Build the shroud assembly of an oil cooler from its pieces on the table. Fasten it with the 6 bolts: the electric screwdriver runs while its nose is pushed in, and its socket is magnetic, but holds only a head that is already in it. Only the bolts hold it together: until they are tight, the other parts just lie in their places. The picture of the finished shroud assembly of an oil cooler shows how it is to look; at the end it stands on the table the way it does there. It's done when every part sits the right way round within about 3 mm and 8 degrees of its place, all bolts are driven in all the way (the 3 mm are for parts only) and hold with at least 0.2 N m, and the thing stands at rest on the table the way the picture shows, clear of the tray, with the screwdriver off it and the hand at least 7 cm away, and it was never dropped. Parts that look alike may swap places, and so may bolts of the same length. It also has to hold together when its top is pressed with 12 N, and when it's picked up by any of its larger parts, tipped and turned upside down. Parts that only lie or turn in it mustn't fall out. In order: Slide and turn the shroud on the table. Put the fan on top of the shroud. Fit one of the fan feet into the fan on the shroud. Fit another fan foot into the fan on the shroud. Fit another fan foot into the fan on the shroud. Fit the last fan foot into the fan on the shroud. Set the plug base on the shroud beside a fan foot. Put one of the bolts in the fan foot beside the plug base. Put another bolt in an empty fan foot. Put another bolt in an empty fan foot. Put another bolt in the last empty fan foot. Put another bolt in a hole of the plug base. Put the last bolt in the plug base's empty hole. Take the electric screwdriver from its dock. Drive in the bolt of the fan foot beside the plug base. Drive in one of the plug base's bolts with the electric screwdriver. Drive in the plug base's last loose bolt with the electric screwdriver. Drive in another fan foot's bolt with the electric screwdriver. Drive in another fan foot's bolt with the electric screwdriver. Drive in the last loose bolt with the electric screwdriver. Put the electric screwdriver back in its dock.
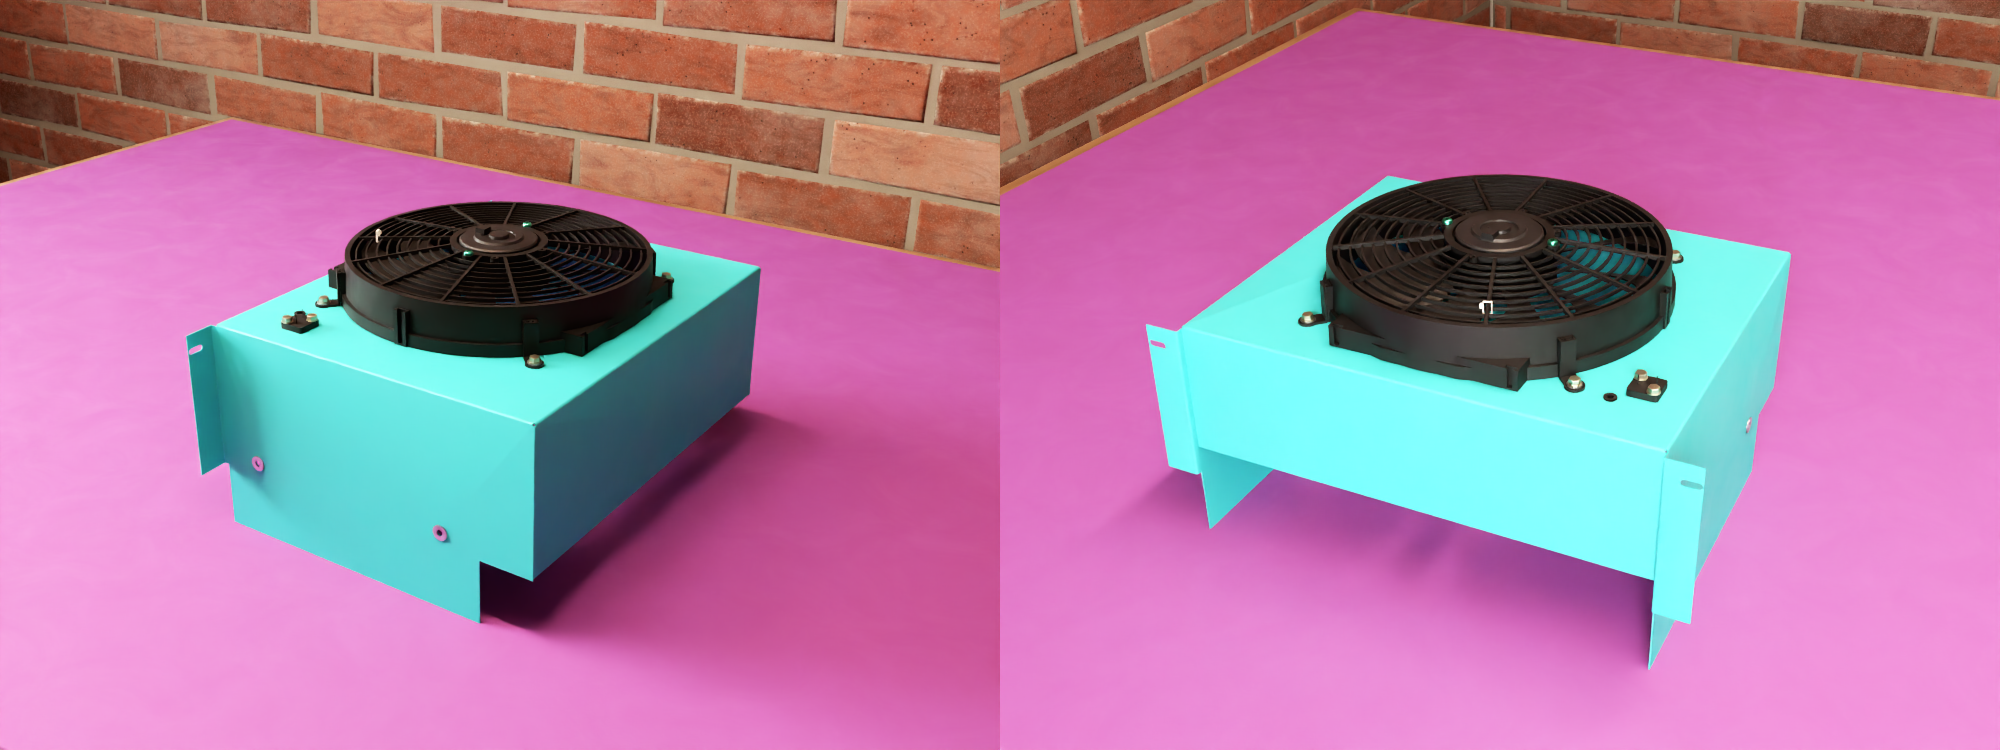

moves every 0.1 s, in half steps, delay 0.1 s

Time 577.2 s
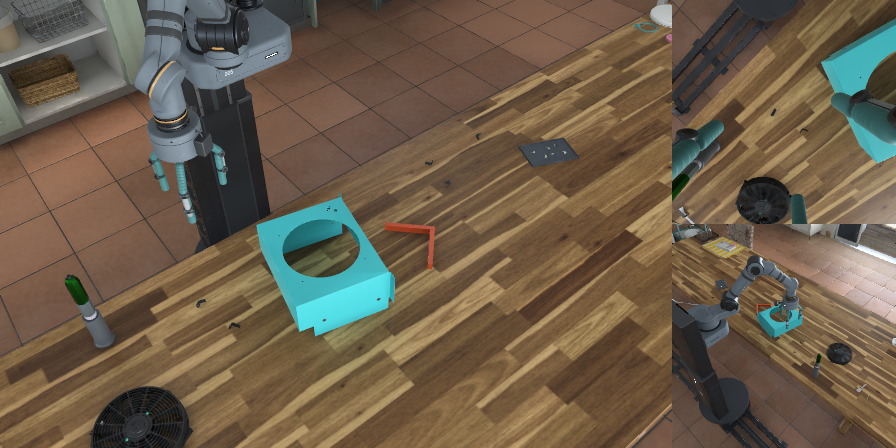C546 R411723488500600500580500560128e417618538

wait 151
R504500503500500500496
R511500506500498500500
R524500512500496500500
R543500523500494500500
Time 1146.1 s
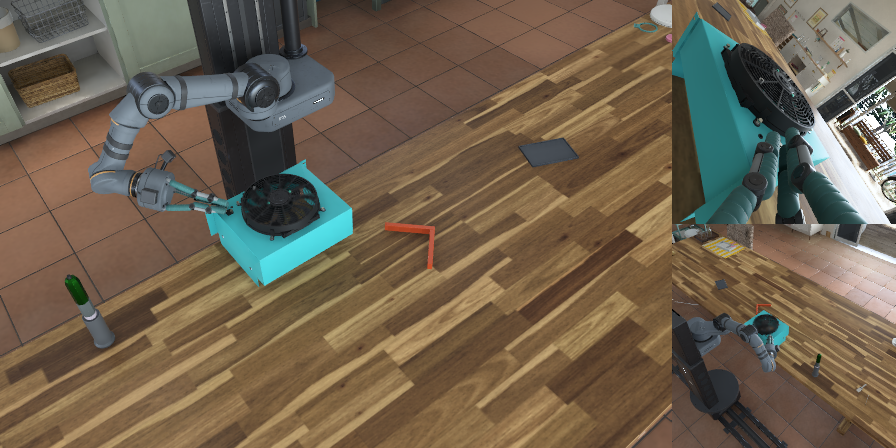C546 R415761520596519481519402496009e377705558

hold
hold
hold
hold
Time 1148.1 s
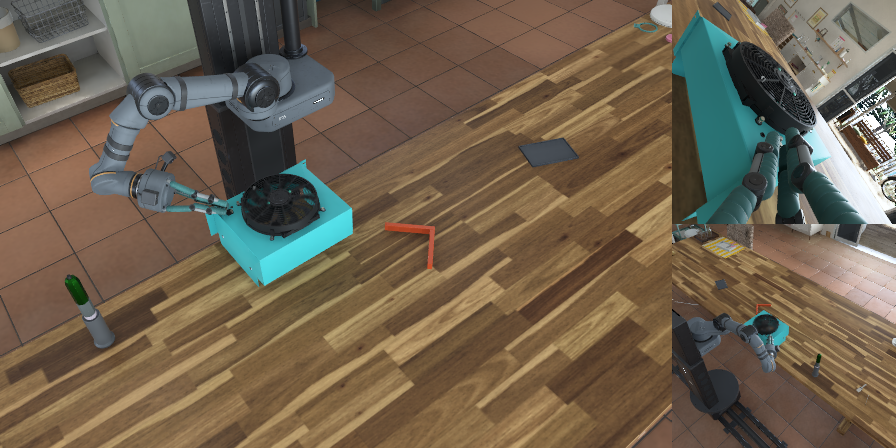C546 R415762520596519481518402496009e377706558

R498502500
hold
hold
R500502500
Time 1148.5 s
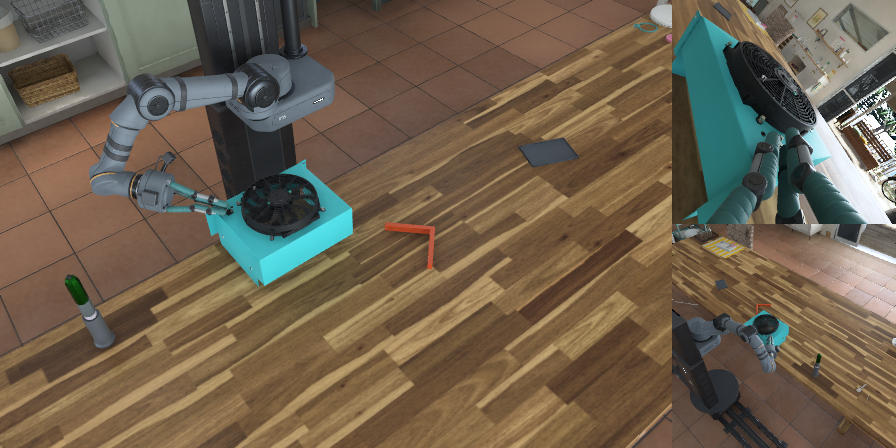C546 R415762520596519481518402496009e377706558

hold
hold
hold
hold
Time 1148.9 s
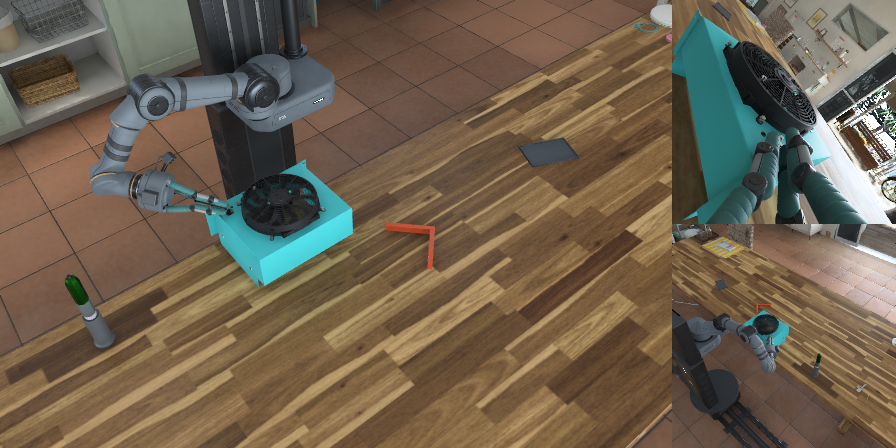C546 R415762520596519481518402496009e377706558

hold
Re490490496
hold
hold
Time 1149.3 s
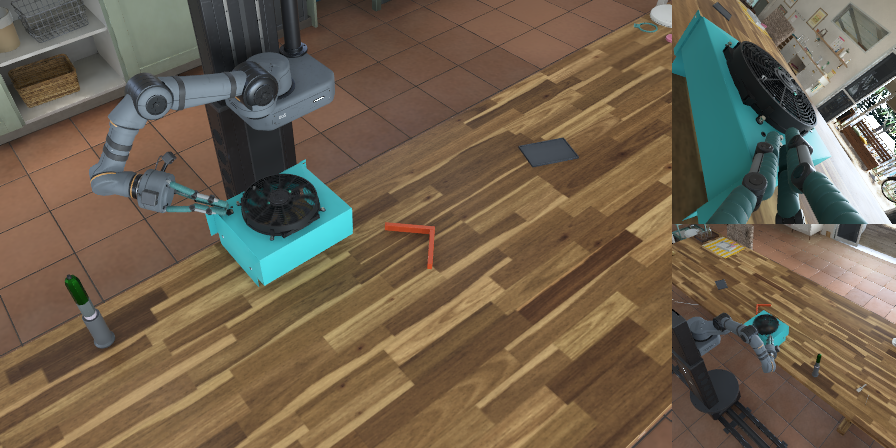C546 R415762520596519481518402496009e376706558

hold
hold
hold
hold
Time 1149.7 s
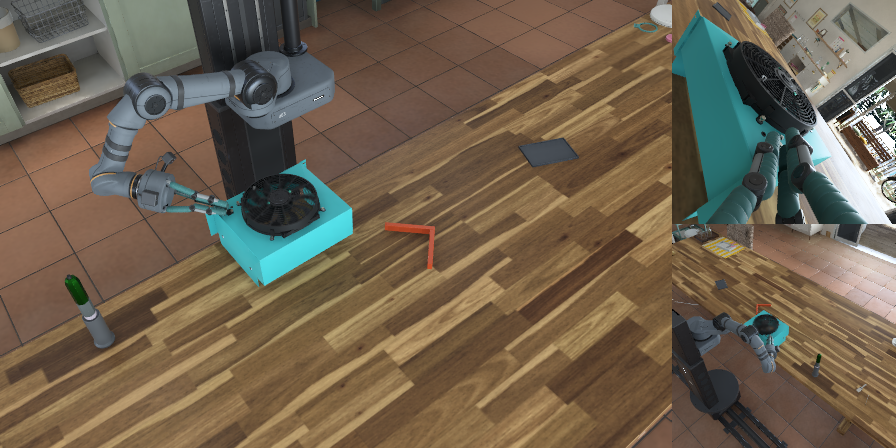C546 R415762520596519481518402496009e376705558

hold
hold
hold
hold
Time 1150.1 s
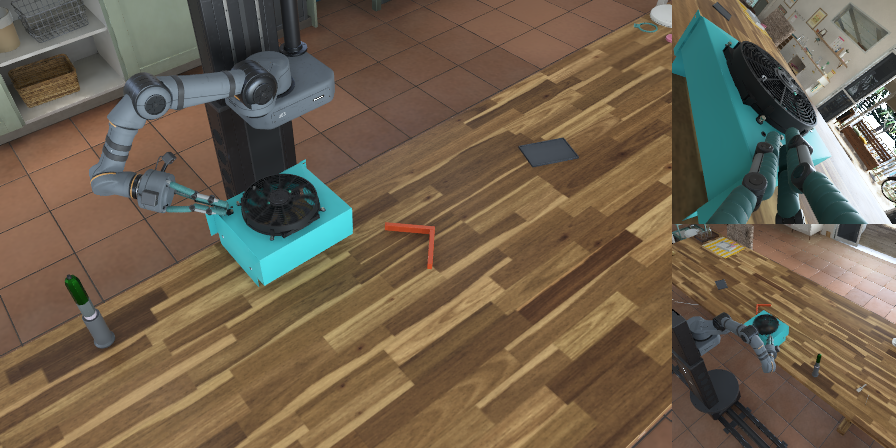C546 R415762520596519481518402496009e376705558

hold
hold
hold
hold
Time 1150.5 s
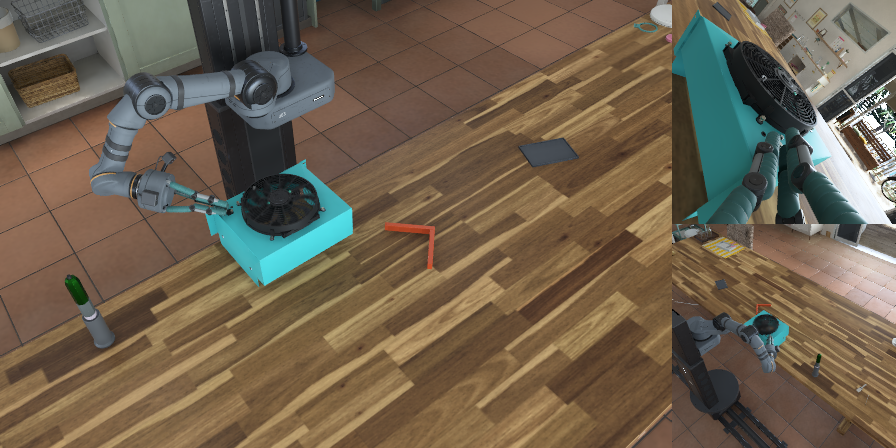C546 R415762520596519481518402496009e376705558

hold
hold
hold
hold
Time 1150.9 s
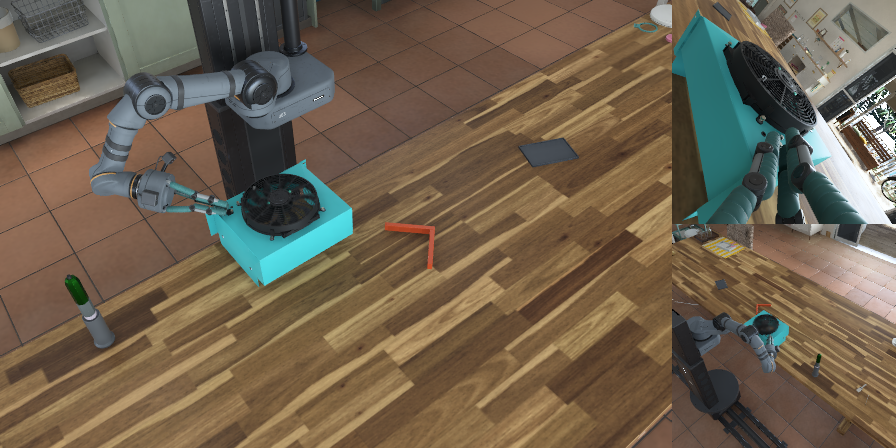C546 R415762520596519481518402496009e376705558

hold
hold
hold
hold
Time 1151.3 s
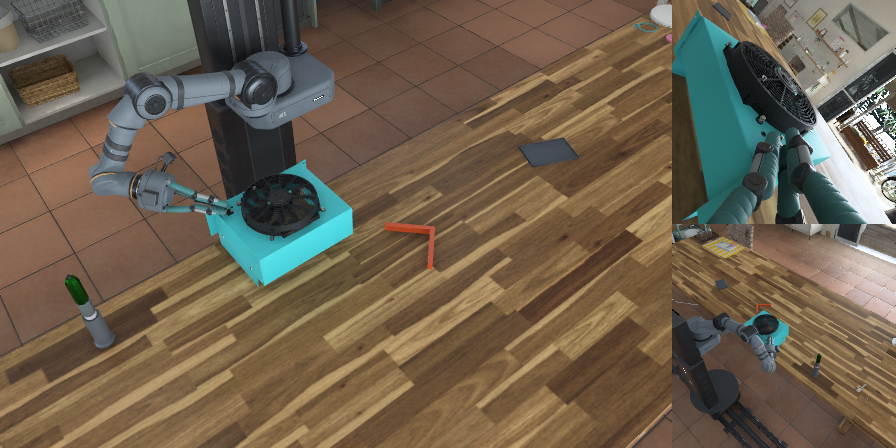C546 R415762520596519481518402496009e376705558

hold
hold
hold
hold
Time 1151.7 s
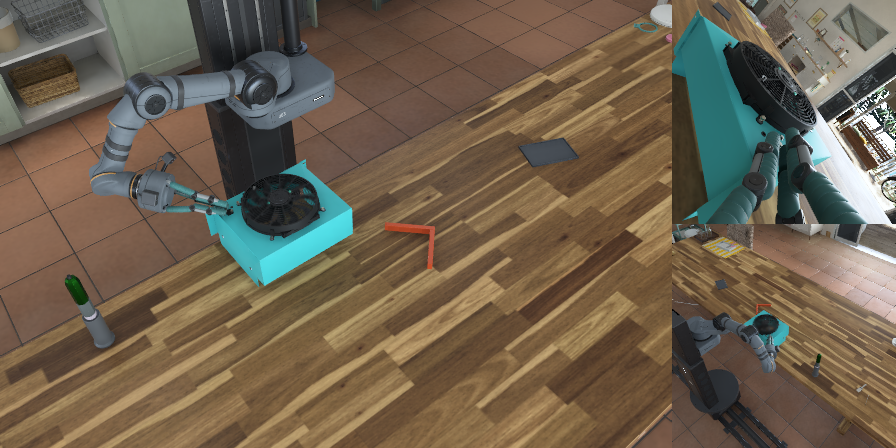C546 R415762520596519481518402496009e376705558

hold
hold
hold
hold
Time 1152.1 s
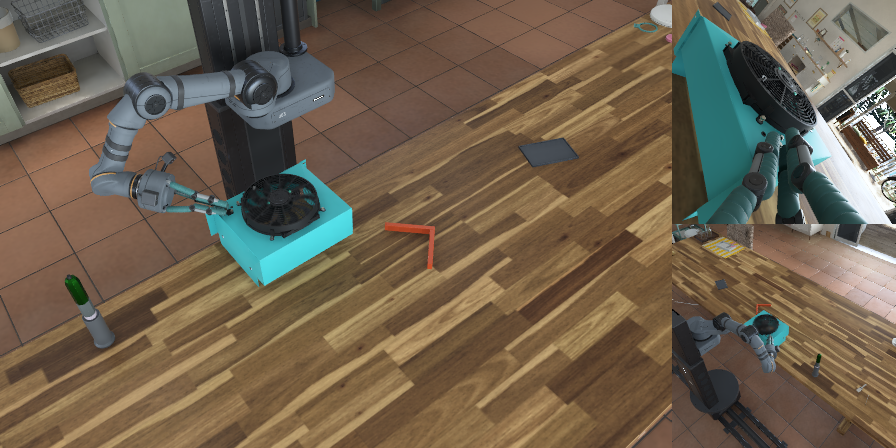C546 R415762520596519481518402496009e376705558

hold
hold
hold
hold
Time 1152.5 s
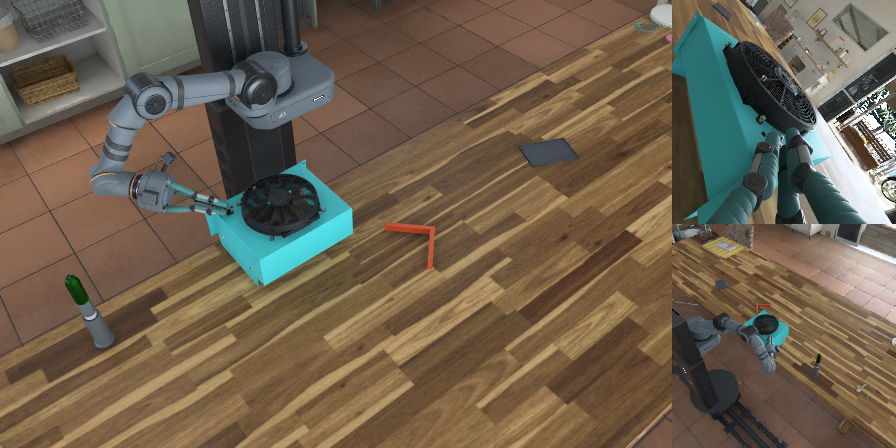C546 R415762520596519481518402496009e376705558

hold
R500500500500498502506
hold
R500500500500500500500
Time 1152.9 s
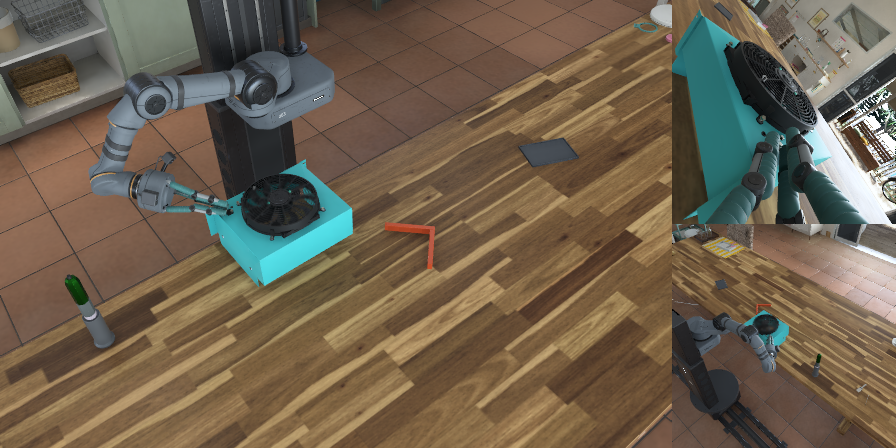C546 R415762520596519482519402496014e376705557

hold
hold
R498496500
R496488501
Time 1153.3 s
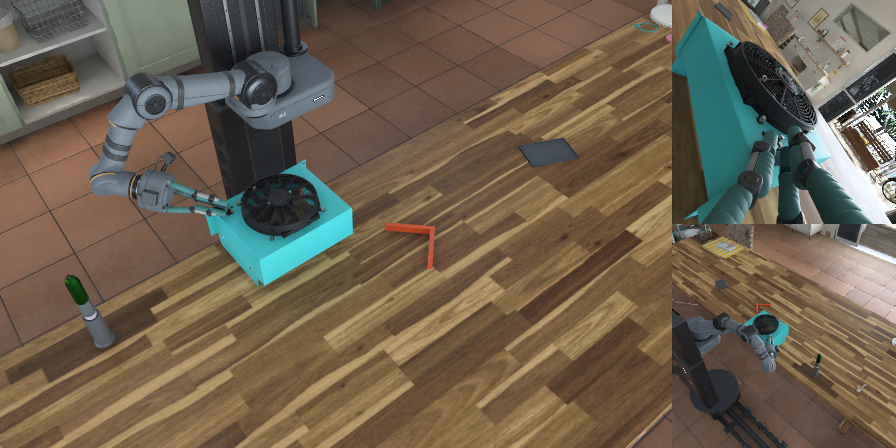C546 R415762520596519481519402496015e376705558

R494476501
R494468499502500502503
R497466493508504513500
R502468488516506527507
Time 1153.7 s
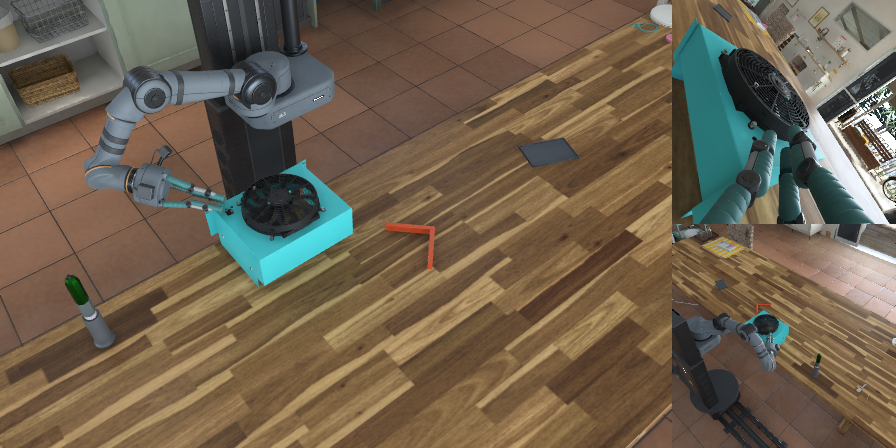C546 R413757520596522481521402495019e376701559

R509466485524508538500
R511466482529510545505
R512464480530512550500
R512462480530512550505
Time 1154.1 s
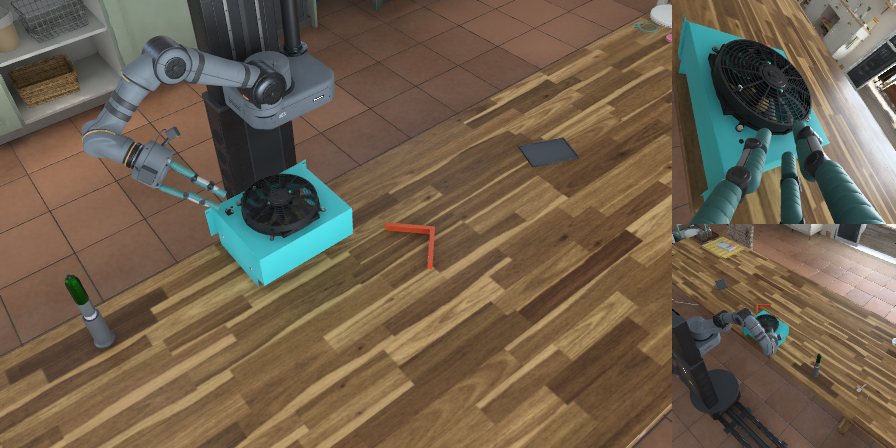C546 R415750517583553481548416475030e391684562

R514462478528512549500
R514462478526514549505
R510462477522518550500
R508462479520520552506
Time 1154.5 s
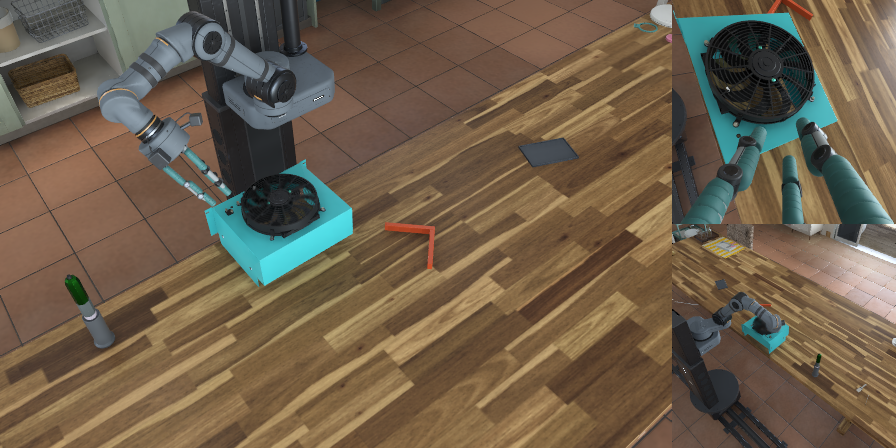C546 R418741512555583488571447454041e413671564

R508462479518522552500
R508460477518522550506
R507462481517520545500
R504468487514516539500
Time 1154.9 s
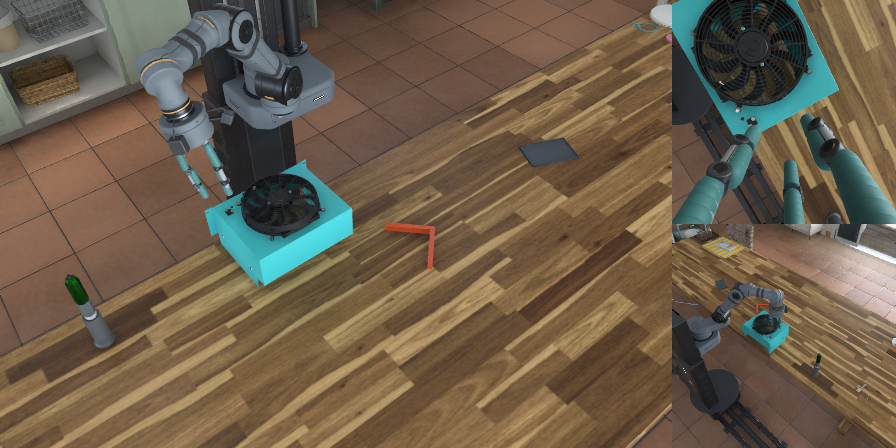C546 R419732507517598495576483437052e430667564

R505480493510510526500
R505488495506506515500
hold
hold
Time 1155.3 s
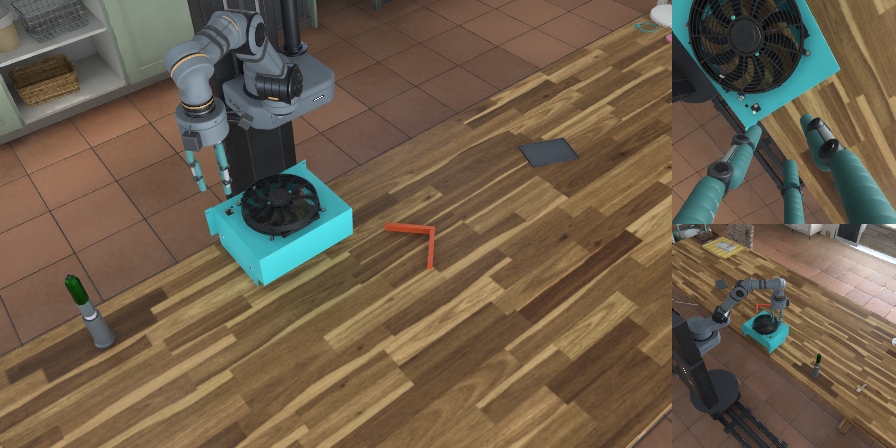C546 R420728505499600500573501431053e437668560

hold
hold
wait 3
B500497500
B500489500
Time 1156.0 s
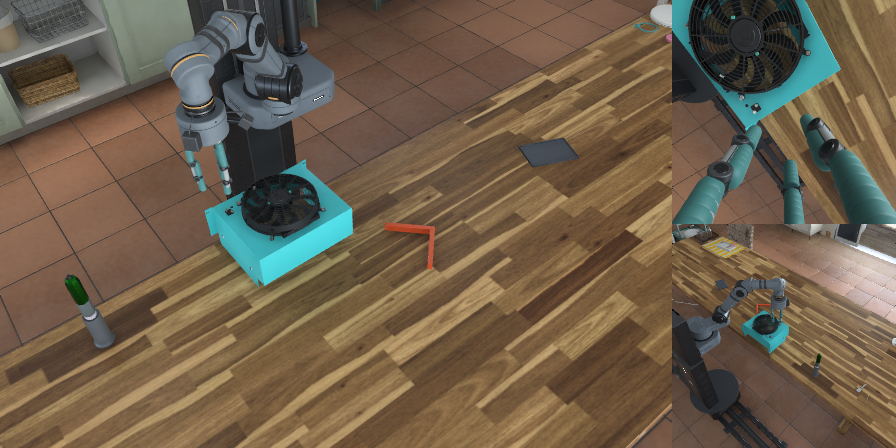C546 R420728505500600500573501432053e437668560

B500478500
B500467500
B500458499
B499450499
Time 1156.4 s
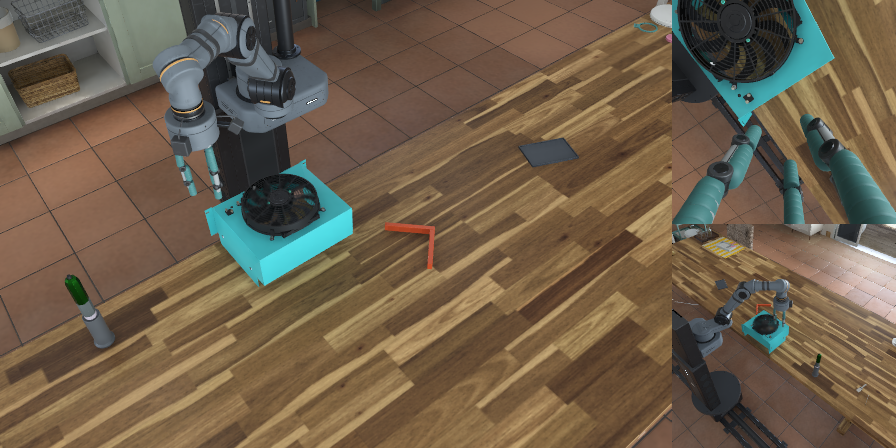C546 R413728500499600500573501432053e430668555

B499444500
B500439500
B500435499
B500433499
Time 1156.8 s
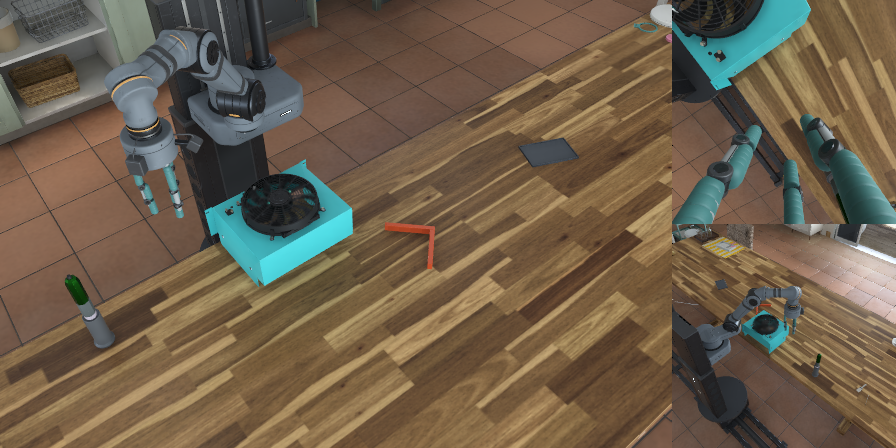C546 R394728486499600500573500431053e410668540

R498500500 B500433500
B499435500
B499438500
B500443499
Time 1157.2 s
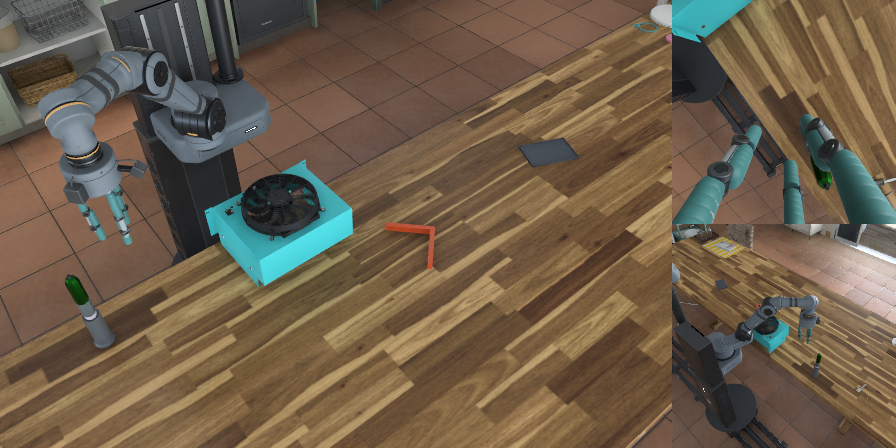C546 R370728468500600500573500431053e386668523

B500449499
B500457500
B500466500
B500476500
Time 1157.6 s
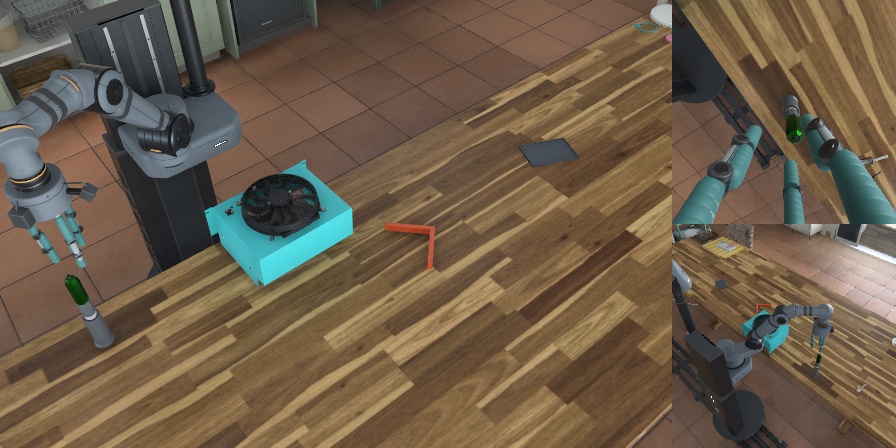C546 R351728454500600500573500431053e368668509

B500485500
hold
hold
hold
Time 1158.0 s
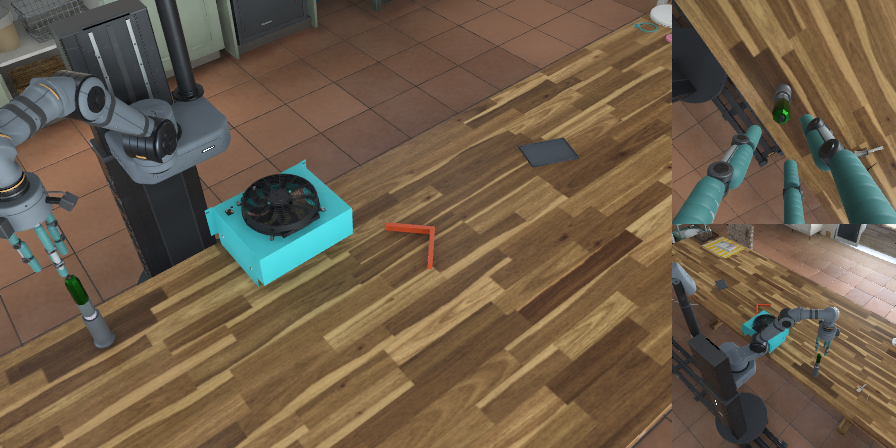C546 R345728450500600500573500431053e362668505

hold
hold
hold
hold
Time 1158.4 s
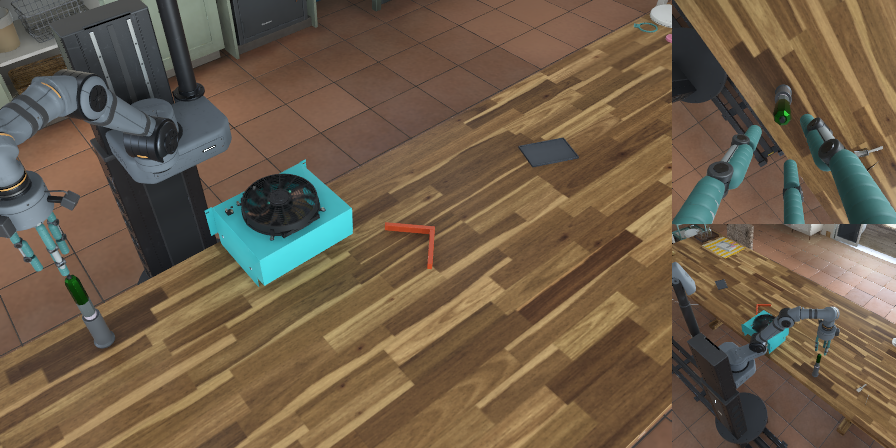C546 R345728450500600500573500431053e362668505

hold
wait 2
R502504500
R509526506
R517544509
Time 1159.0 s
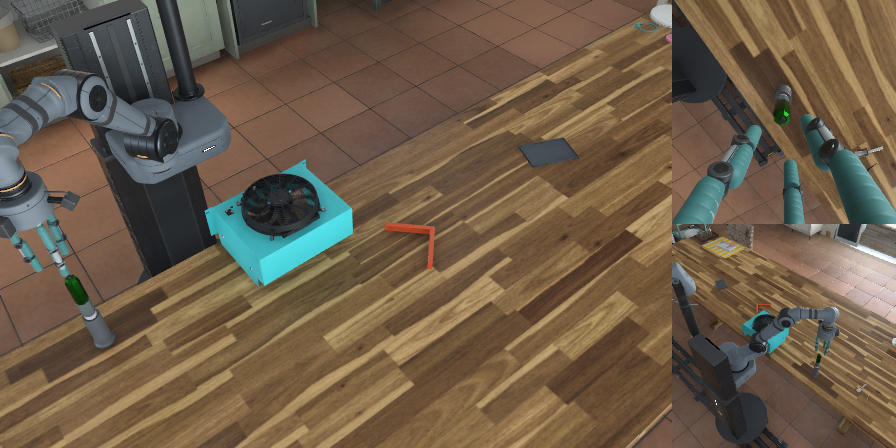C546 R345729450500600500573500431053e362668505

R513532508
hold
hold
hold
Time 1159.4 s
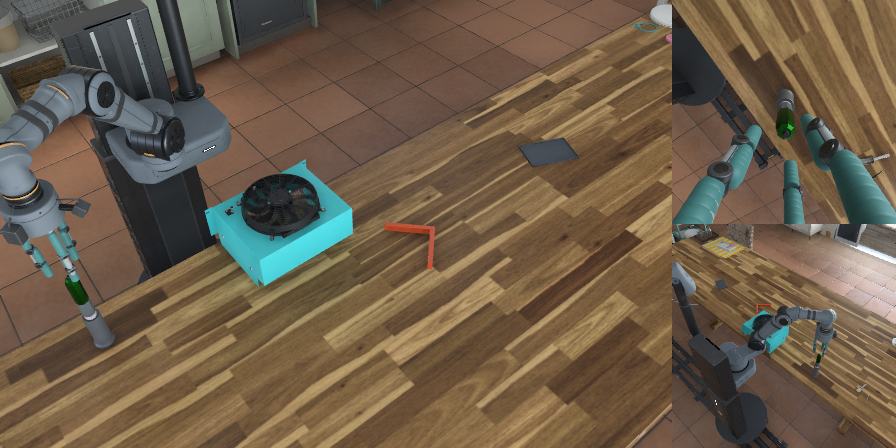C546 R348734452500600500573500431053e366667507

hold
hold
hold
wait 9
R500508498
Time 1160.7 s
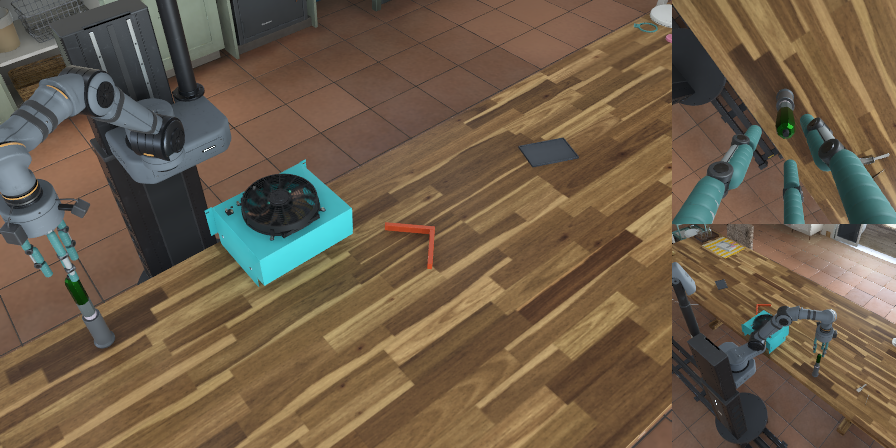C546 R347734452500600500573500431053e366667507

R500520498
R498536498
R496550497
R498558498
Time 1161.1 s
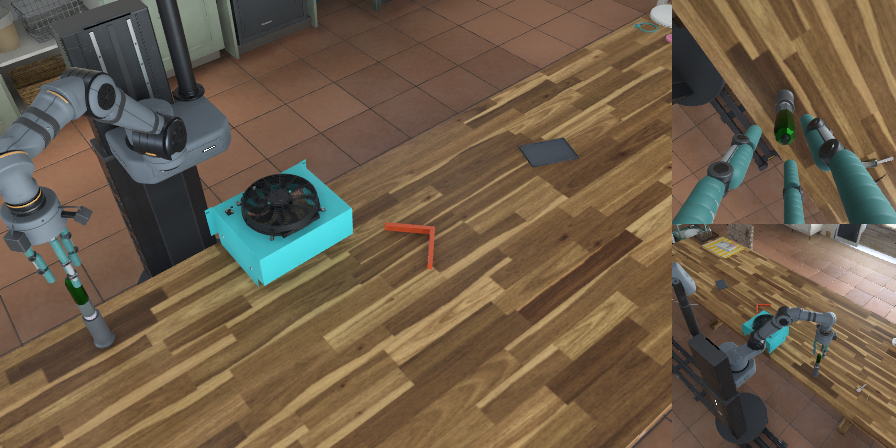C546 R347740451500600500573500431053e366668507

R502560500
R502560500
R502562500
R500562498
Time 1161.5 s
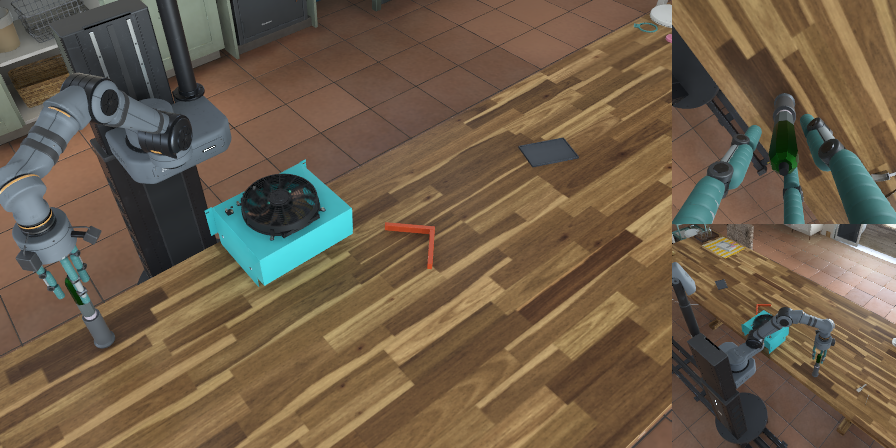C546 R347754451500600501573501431053e367671506

R500560500
R500552502
R500542502
R502528500
